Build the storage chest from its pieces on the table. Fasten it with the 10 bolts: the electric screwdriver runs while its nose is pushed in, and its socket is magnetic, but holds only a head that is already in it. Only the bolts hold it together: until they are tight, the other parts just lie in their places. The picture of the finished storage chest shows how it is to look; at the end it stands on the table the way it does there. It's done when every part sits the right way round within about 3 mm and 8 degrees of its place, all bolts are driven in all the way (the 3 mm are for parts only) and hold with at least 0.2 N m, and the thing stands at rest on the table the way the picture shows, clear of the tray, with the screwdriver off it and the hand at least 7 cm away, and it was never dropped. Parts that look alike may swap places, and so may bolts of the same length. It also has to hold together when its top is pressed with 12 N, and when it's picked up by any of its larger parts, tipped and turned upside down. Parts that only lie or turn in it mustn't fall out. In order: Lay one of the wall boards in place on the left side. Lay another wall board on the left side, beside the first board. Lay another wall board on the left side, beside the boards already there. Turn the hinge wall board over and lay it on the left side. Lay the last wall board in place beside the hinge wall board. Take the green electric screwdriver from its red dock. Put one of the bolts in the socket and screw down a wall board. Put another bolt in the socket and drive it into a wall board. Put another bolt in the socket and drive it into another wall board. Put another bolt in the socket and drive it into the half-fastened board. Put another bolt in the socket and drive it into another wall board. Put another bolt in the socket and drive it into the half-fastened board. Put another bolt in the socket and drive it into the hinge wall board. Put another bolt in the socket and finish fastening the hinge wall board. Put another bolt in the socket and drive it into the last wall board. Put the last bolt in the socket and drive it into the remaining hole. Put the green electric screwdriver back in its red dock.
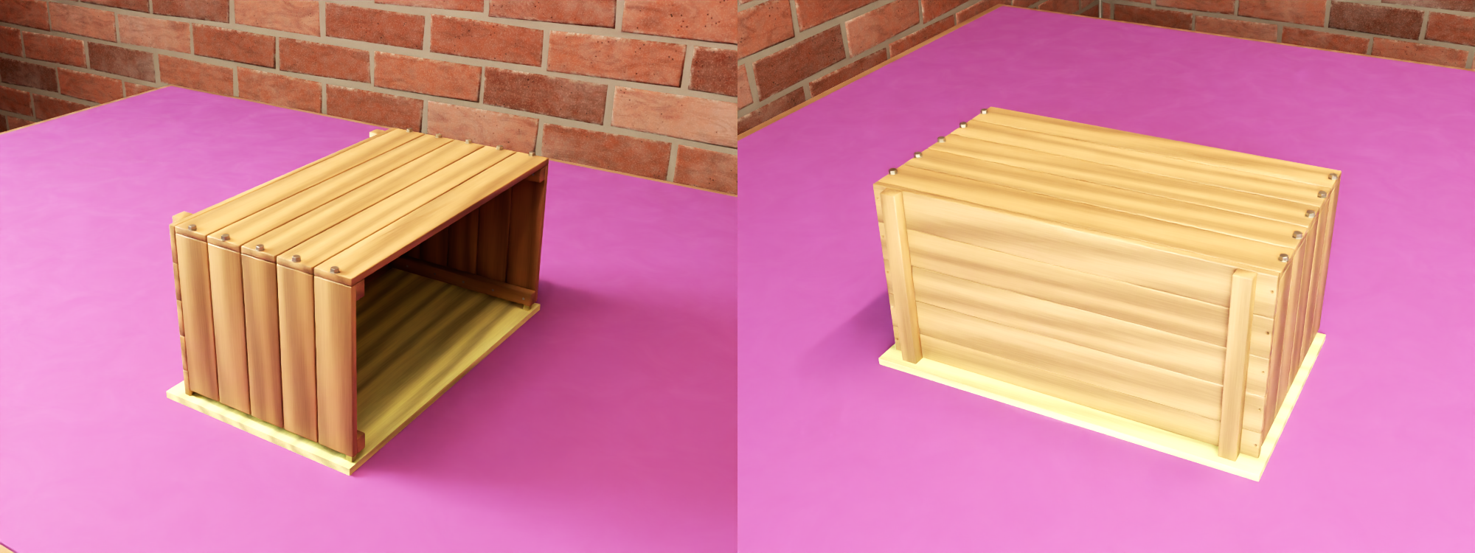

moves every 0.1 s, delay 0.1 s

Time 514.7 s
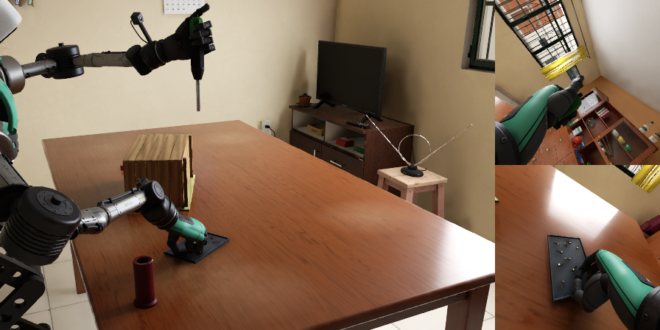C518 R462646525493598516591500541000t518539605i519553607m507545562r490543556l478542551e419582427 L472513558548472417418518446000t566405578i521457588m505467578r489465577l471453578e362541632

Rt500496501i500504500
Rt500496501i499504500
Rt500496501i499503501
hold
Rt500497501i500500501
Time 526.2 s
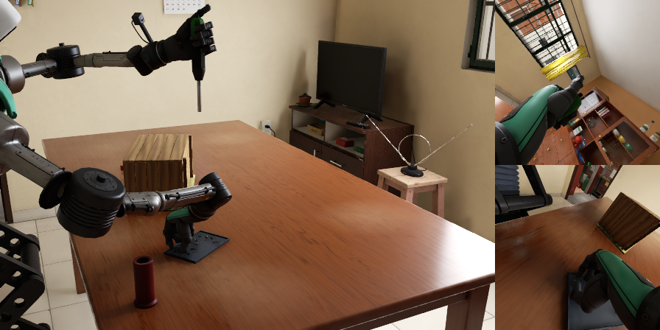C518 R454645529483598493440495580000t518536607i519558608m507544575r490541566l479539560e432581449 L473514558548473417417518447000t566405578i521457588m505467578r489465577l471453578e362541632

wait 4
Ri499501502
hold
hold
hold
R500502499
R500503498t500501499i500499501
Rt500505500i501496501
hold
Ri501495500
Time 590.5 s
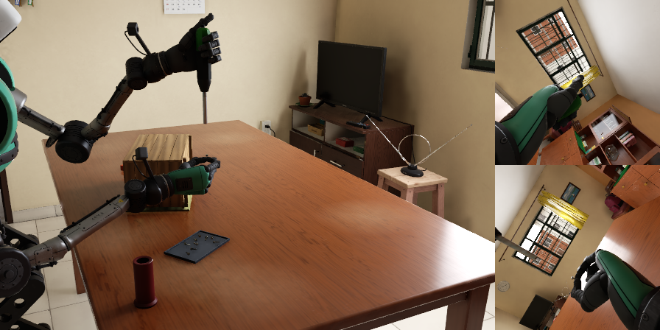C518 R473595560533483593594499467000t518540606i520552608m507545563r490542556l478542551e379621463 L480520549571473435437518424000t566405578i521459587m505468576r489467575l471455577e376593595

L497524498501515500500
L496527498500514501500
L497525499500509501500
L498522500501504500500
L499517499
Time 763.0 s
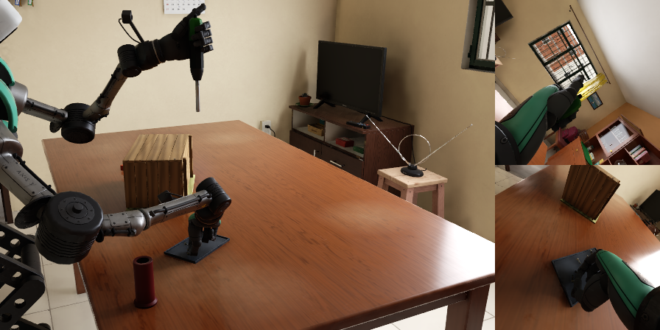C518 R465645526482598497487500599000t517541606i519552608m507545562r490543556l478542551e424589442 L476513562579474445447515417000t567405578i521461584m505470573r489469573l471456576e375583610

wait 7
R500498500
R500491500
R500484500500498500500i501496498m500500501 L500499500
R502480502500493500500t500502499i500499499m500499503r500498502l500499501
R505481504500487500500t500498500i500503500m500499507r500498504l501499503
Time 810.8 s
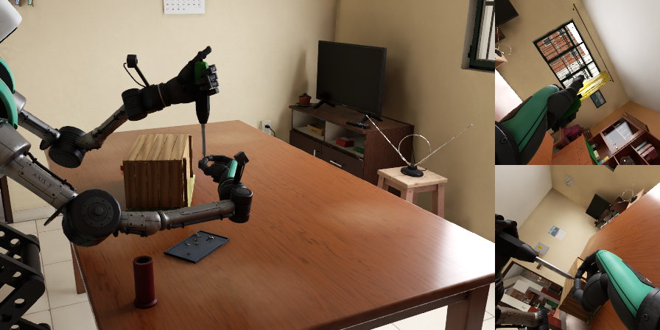C518 R470595559418483555556500583000t518540606i519552608m506545563r490543556l478542551e425597469 L480538551581474447450515415000t567405578i521461584m505470573r489469573l471456576e370598598

L500500499501498501500
L499500498500503501500
L498500498500508501500i500501497
L497500499500511501500
L497500500500510501500
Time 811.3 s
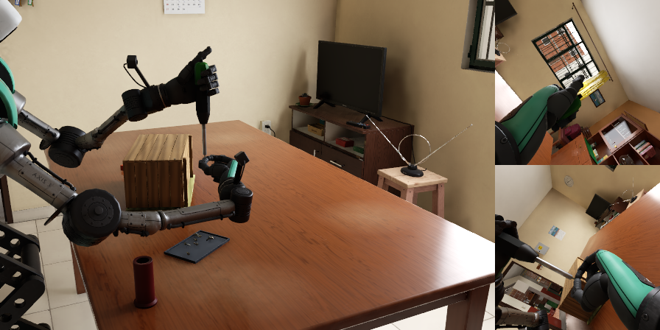C518 R470595559418483555556500583000t518540606i519552608m506545563r490543556l478542551e425597469 L480539550579474444446516417000t567405578i521461584m505470573r489469573l471456576e370598598

L498500501500506500500
L499499500501501500500
L500500500501497501500
L501499499501495501500
L501499499501494501500
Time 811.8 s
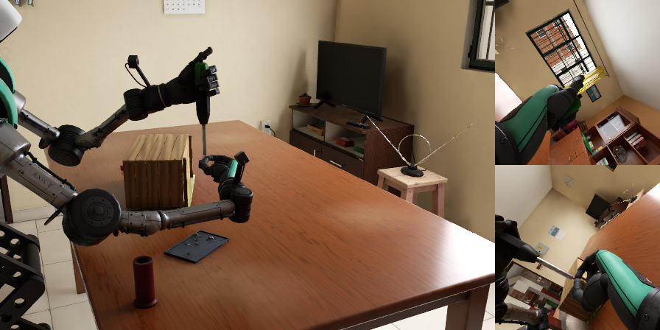C518 R470595559418483555556500583000t518540606i519552608m506545563r490543556l478542551e425597469 L480539550576474441443516420000t567405578i521461584m505471573r489469573l471456576e369597600

hold
L499498500
L499497501
L499495501
hold
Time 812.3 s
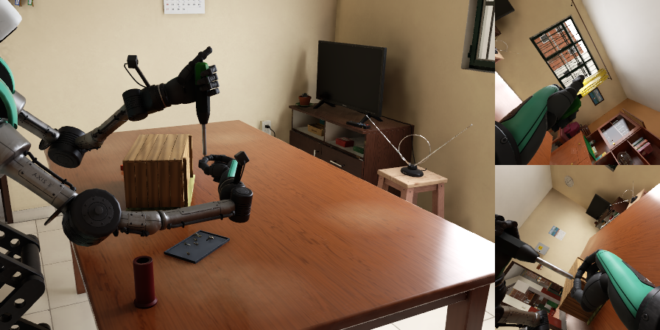C518 R470595559418483555556499583000t518540606i519552608m506545563r490543556l478542551e425597469 L480539551578474444446516417000t567405578i521461584m505471573r489469573l471456576e370598598

hold
hold
hold
hold
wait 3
R499499500
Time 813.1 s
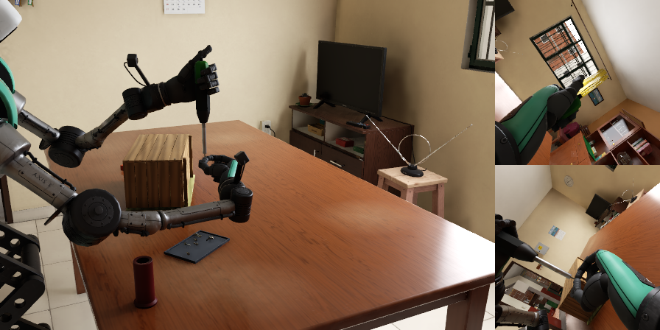C518 R470595559418483555556500583000t518540606i519552608m506545563r490543556l478542551e425597469 L480538551578474444446516417000t567405578i521461584m505471573r489469573l471456576e370598598

Ri501496498
hold
hold
hold
hold
hold
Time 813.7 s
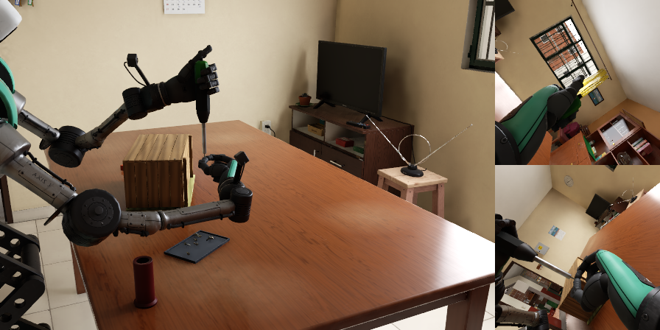C518 R470595559418483555556500583000t518540606i520552608m506545563r490543556l478542551e425597469 L480538551579474444446516417000t567405578i521461584m505471573r489469573l471456576e370598598

hold
hold
hold
hold
hold
hold
hold
Rt500505497
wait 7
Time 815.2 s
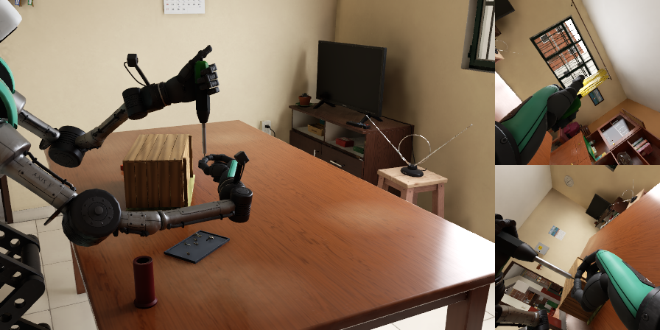C518 R470595560418483555556500583000t518540606i520552608m506545563r490543556l478542551e425597469 L480538551579474444446516417000t567405578i521461584m505471573r489469573l471456576e370598598

Rt501505497
hold
Rt501503498i500498499
Rt500501500i500499500
Rt500499500i500501500
Rt500498500i500502500
Rt500497500i500503500
Rt500497500i500505500m500499503r500499502l500499501
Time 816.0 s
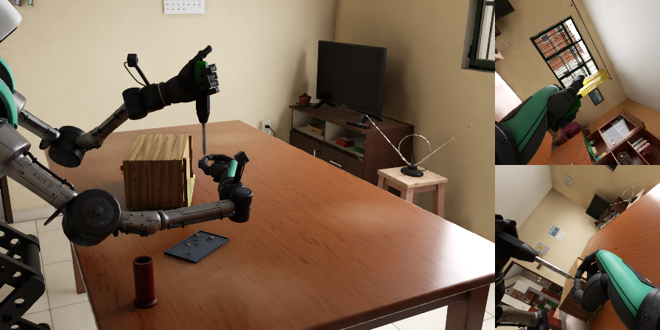C518 R470595559418483555556500583000t518539606i520553608m506545563r490543556l478542551e425597469 L480538551579474444446516417000t567405578i521461584m505471573r489469573l471456576e370598598

Ri499504500m500500506r500500504l500498505
Rm500500506r500499505l500499504
R501501499m500500506r500497505l501498504 L499496499
R504503497m500499505r500497504l501499504 L499489500
R506503495499501499500m500500502r500498503l501499504 L499481503500499500500
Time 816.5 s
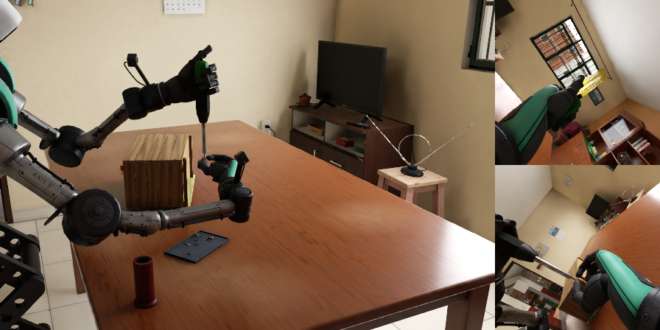C518 R470595559418483555556500583000t517536606i519558608m506544570r490541561l478540555e425597469 L480538551579474444446516417000t567405578i521461584m505471573r489469573l471456576e370597598

R507502495497501497500m500500502r500500502 L498476512500497500500
R504500498494502494500m500500502r500500502 L495473522500496501500
R497495505491502491500l500500501 L492471534501494501500e500486520
R490490510489502489500r500500501 L490472540501493500500e497486523
R486487512489502488500 L489473542501492500500
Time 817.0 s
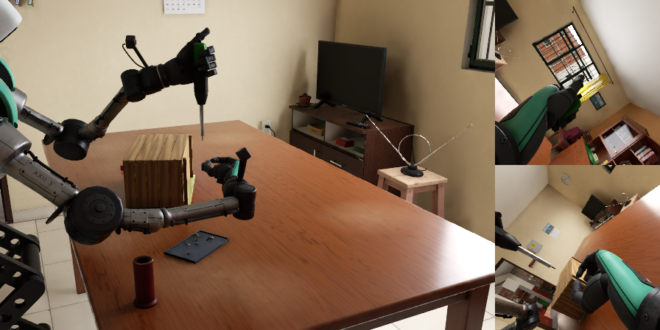C518 R472596559419493558558502581000t517536606i519558608m506543574r490540565l479539559e426595467 L479526559582474448451515414000t567405578i521461584m505471573r489469573l471456576e372592603

R486487512489503488500 L489476542500492500500e494488520
R487488512490503489500 L491480544500492501500
R488489512490503489500 L491483547500492501500e489490521
R487491512489503489500 L489486550500492500500e486492523
R486490513489503488500 L487489552500492500500
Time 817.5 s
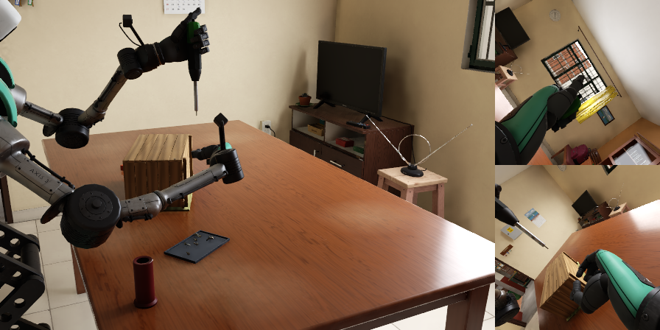C518 R466591565423521560562505578000t517536606i519558608m506543574r490540566l479539559e428591459 L474515583588474460463515408000t567405578i521461584m505471573r489469573l471456576e368587613

R486489514489503488500 L487493550501492501500e481495520
R486488515489503489500 L488495548501492501500
R486489514489503489500 L489497546500493500500e481496516
R486490513489502489500 L490499546500493500500
R488489513489502488500 L489500547500492501500e482497514
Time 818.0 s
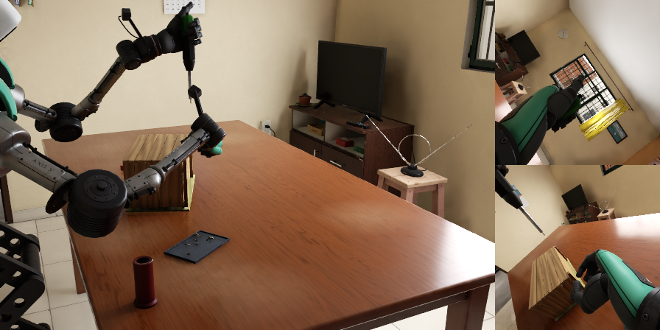C518 R459587572433548557568507573000t517536606i519558608m506543574r490540566l479539559e432583456 L468512609593474472476516404000t567405578i521461584m505471573r489469573l471456576e359585623

R488488513489503488500 L489502548500492501500e481497513
R486488513489503489500 L489505549500492501500
R484488513489503489500 L490508548500492500500e482500509
R485490513489502488500e510479515 L489512546500491500500
R487490513489502488500 L488516545500491501500
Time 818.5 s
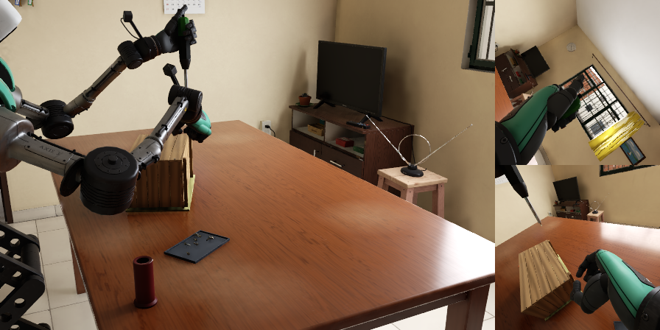C518 R453583579448570548572507569000t517536606i519558608m506543574r490540566l479539559e438574460 L463515635595474485489516402000t567405578i521461584m505471573r489469573l471456576e350584628

R487490514489503489500 L489522544500492501500
R486490514489503489500 L490527541500492500500
R486491514489502488500 L491531538500492500500e492520489
R486491514489502488500 L491532535500492501500e496523483
R486491513489503488500 L492535533500492501500i500501497r500500496
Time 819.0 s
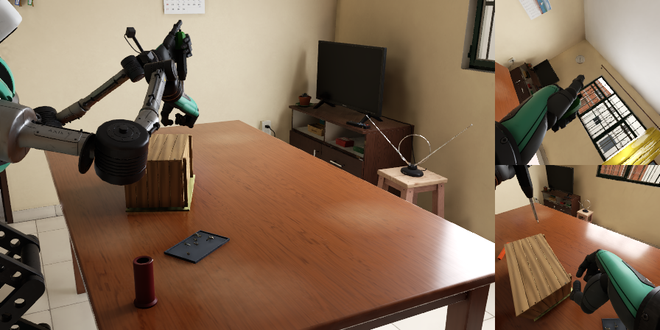C518 R447579586466588535576504564000t517536606i519558608m506543574r490540566l479539559e441564472 L457527658597474499504516401000t567405578i521461584m505471573r489469573l471456576e342590627

R486490513489503489500 L492535529500493500500
R485490513489503489500 L494533520500495500500e503523477
R486490513490503489500 L496527512499497500500r500499496
R488492510492502491500 L499522506
R491495507494501494500 L501514503500499501500i500501497
